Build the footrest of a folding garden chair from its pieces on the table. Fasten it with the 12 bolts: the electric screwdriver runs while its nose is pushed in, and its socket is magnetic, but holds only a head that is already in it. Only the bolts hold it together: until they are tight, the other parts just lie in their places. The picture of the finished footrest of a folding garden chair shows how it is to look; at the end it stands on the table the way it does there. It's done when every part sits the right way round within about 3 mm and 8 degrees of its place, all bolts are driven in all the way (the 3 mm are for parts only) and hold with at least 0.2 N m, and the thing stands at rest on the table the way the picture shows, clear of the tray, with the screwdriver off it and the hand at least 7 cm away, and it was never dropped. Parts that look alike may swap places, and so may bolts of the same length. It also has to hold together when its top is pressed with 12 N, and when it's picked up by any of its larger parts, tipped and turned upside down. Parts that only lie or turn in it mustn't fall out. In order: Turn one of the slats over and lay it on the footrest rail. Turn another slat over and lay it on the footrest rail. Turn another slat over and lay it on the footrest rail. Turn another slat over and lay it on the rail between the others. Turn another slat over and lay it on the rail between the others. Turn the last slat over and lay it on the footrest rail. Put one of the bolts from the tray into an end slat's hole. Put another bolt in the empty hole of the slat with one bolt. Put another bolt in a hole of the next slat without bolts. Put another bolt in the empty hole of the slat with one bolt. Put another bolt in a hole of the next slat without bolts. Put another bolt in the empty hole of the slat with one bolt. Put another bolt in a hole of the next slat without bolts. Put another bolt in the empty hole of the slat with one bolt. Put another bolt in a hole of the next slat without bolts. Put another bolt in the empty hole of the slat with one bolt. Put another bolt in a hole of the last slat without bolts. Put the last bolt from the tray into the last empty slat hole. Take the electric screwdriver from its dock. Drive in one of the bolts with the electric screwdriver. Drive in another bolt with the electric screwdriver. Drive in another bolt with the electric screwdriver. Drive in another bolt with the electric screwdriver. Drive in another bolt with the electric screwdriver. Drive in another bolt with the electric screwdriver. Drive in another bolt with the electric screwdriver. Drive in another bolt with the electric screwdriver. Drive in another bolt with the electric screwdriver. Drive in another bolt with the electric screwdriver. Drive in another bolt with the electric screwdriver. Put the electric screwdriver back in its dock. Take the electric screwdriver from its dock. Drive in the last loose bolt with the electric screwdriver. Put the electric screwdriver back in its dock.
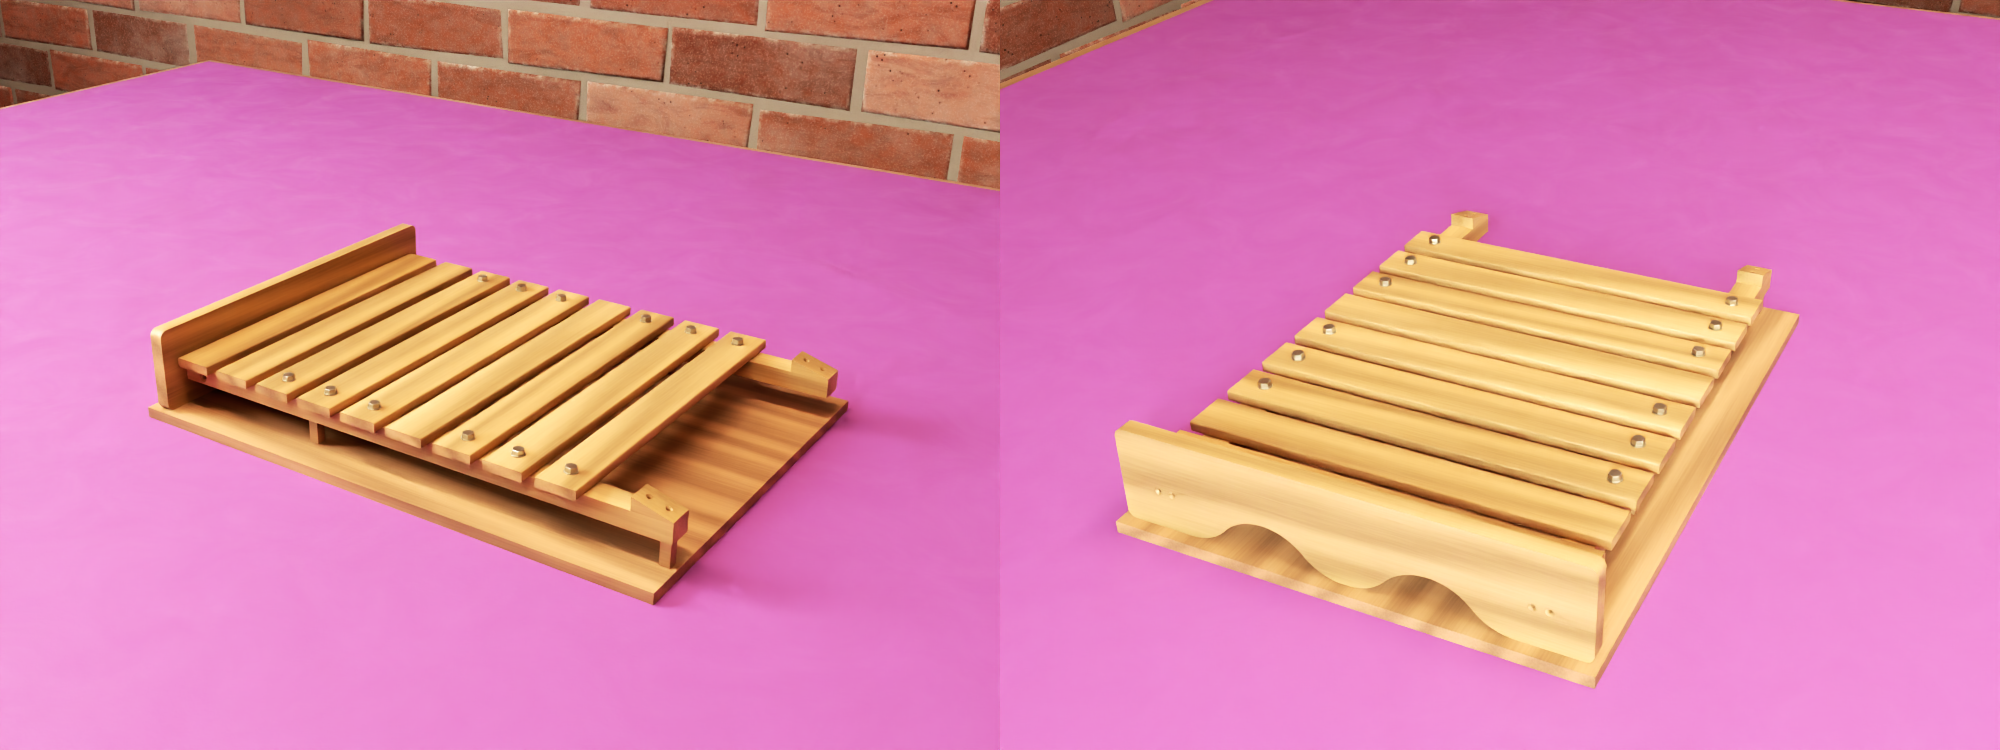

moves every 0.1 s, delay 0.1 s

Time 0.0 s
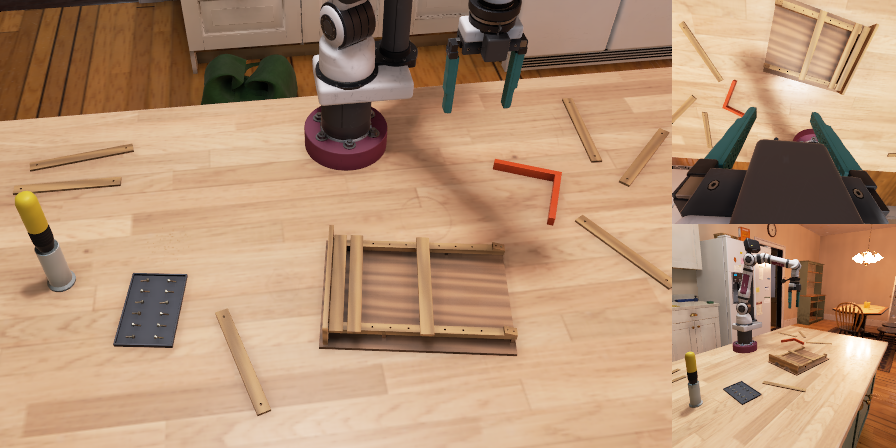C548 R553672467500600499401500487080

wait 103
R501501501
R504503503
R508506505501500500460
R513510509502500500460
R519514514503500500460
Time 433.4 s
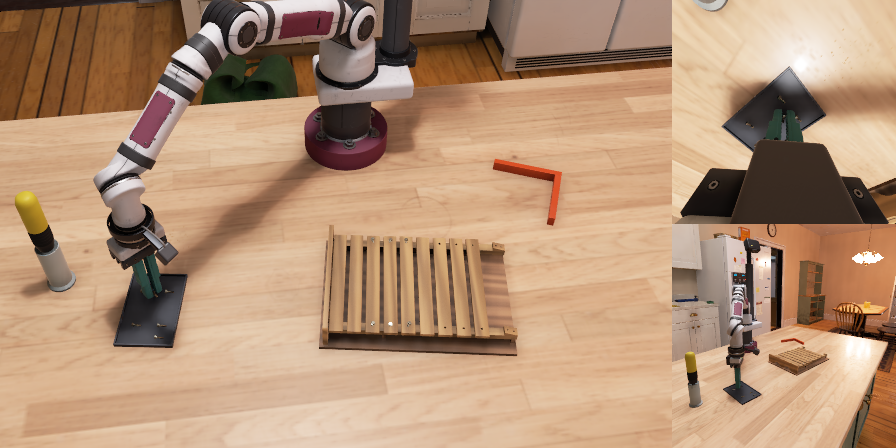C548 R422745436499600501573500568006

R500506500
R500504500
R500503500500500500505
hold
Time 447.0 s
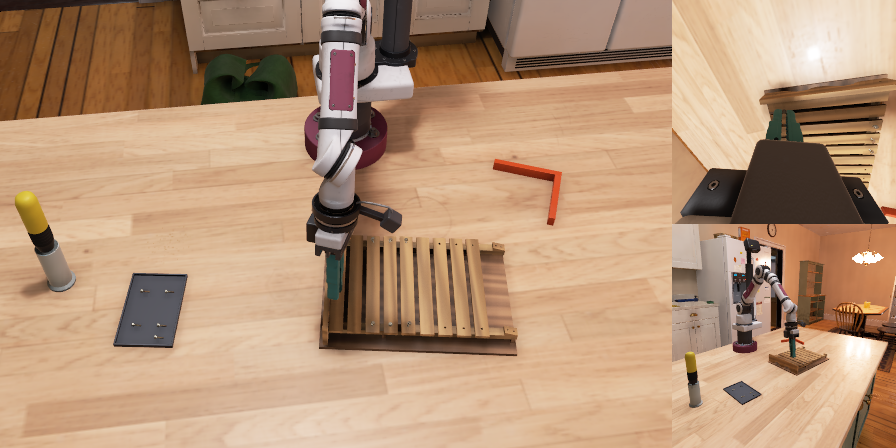C548 R501728421495599488528513595006

R544495493507492515500
R544495493507492514500
R544497493507492514500
R543499493506492513500
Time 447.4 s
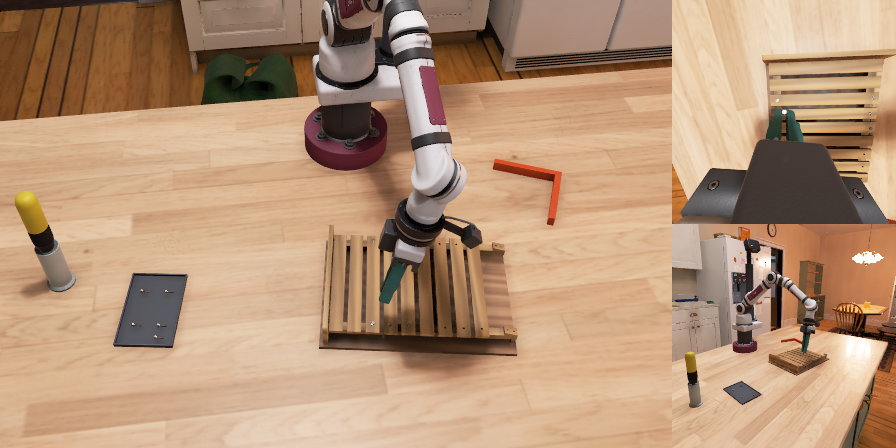C548 R520725418473596498515506599006

R540502492505494511500
R536506492504496508500
R531511494503497505500
R525515495501498502500
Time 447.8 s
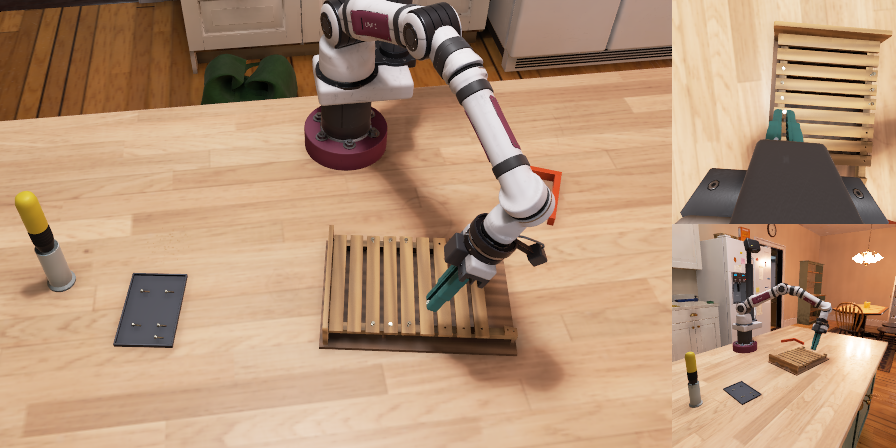C548 R537727415458591502506500600006

R515518496
R507518497500499500500
R502514499
R500508499
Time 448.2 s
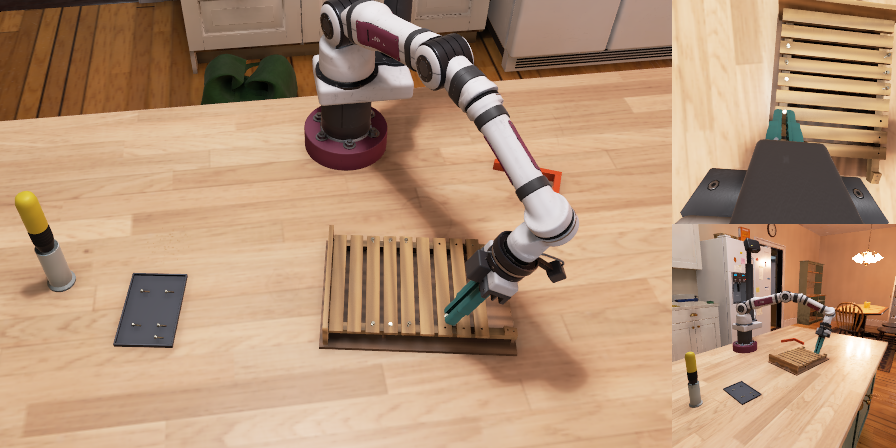C548 R543734413456590503505500600006

R500504499
R500501499500500499500
R500500500
hold
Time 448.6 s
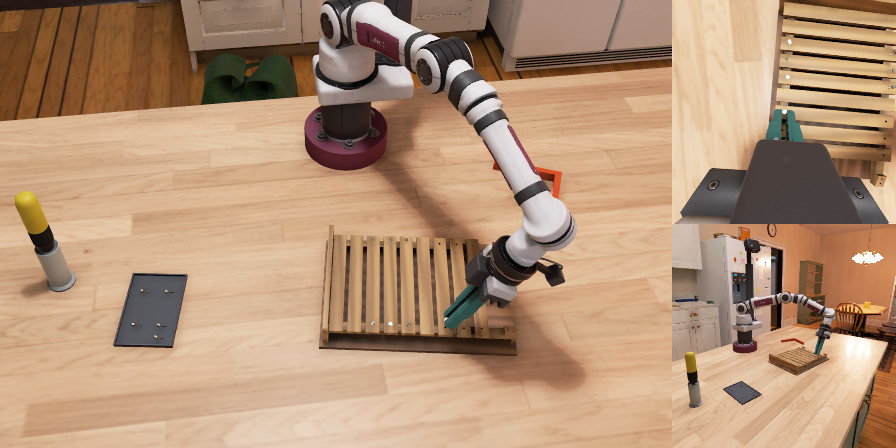C548 R543735413457590502505500600006

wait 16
R500501500
R500503499
R501504499
R501504500
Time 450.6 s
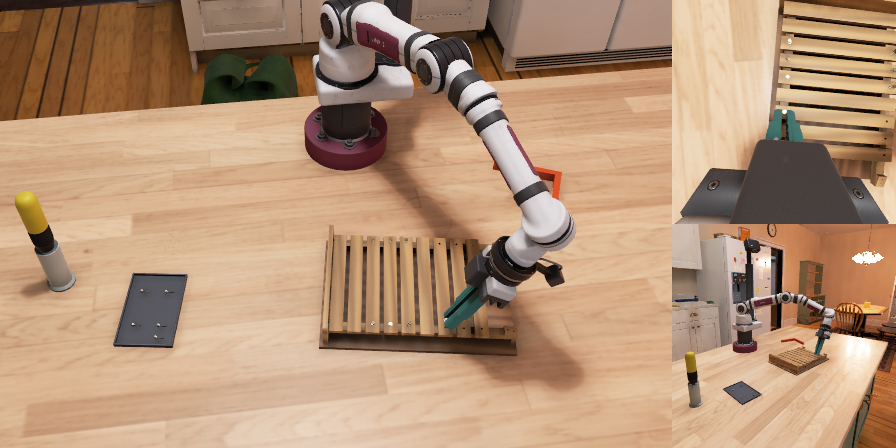C548 R543736413457590502505500600006

R500503500
hold
hold
hold
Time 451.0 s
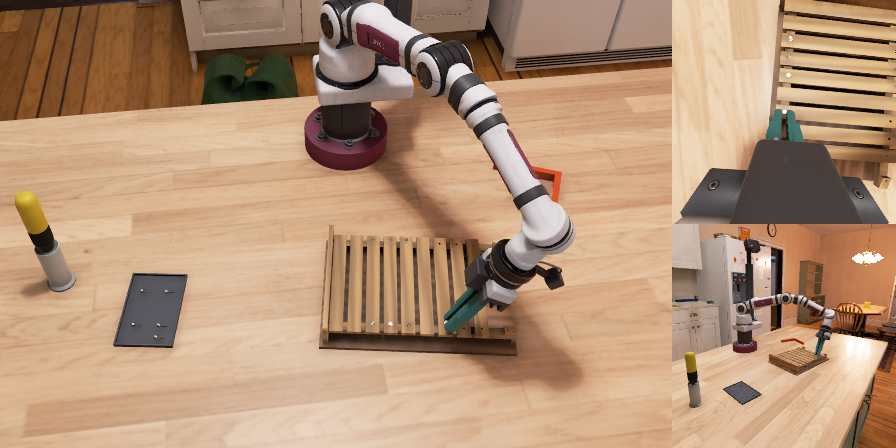C548 R543737413457590502505500600006

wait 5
R500501500
R500503500
R500504500
hold
hold
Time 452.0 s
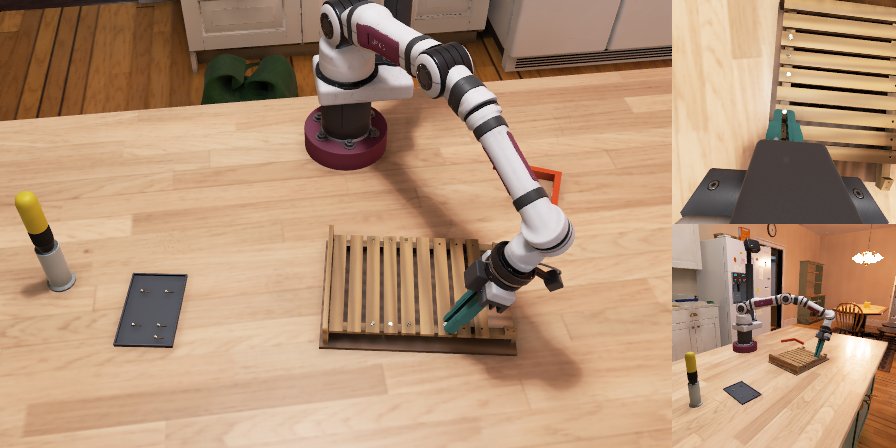C548 R543738413457590503505500600006

hold
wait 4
R500500500500500500505
hold
hold
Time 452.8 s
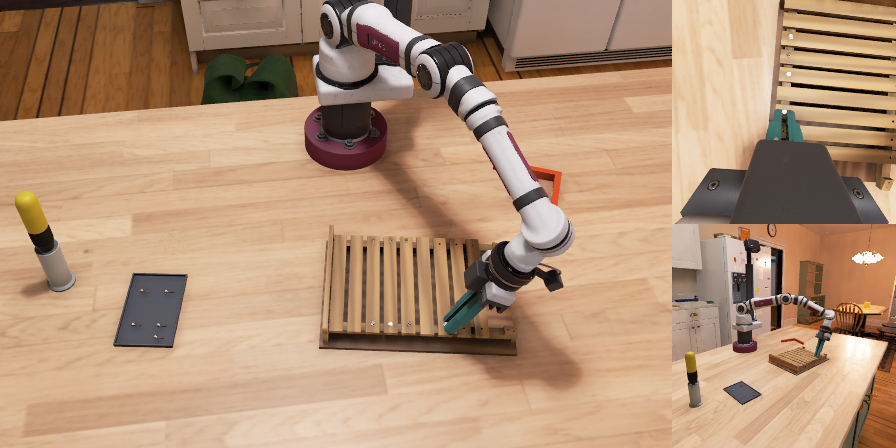C548 R543738413457590502505500600008

hold
hold
R500498500
R500496500
